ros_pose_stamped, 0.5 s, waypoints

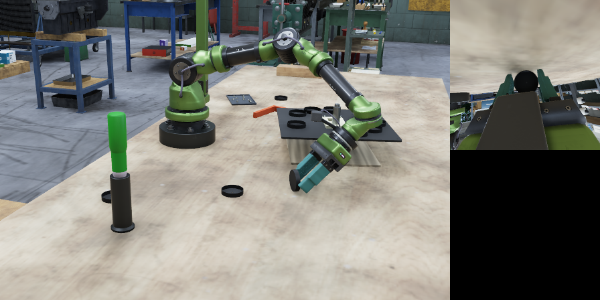R 392 -263 24, -61 -36 -70, 50 -86 0, 51. Camera 563 -1418 504, -28 90 -33, 95 30 1
pose: {position: {x: 0.3921, y: -0.2627, z: 0.0239}, orientation: {x: 0.891, y: 0.240, z: -0.371, w: 0.100}}
gripper: {position: 0.0510}

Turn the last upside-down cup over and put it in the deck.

pose: {position: {x: 0.3921, y: -0.2628, z: 0.0325}, orientation: {x: 0.892, y: 0.240, z: -0.371, w: 0.099}}
gripper: {position: 0.0409}
